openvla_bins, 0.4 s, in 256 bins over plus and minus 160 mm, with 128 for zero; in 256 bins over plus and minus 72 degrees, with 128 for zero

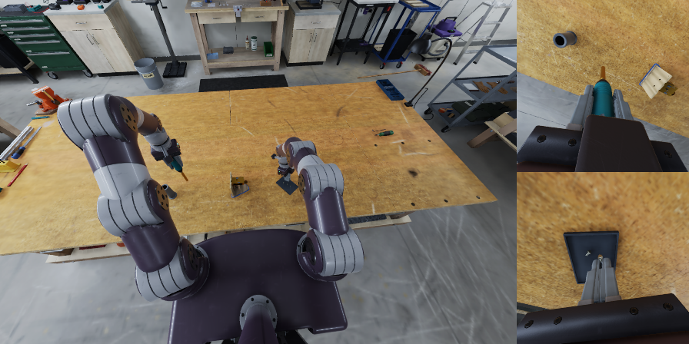R 171 38 1014, 21 65 73, 60 -68 43, 2. L -361 -34 756, 0 54 84, 93 -31 20, 30. Base. Camera 916, 0 -54 -84

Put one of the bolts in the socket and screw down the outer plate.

104 126 109 129 111 121 0 159 133 124 138 136 123 0 128 128 128
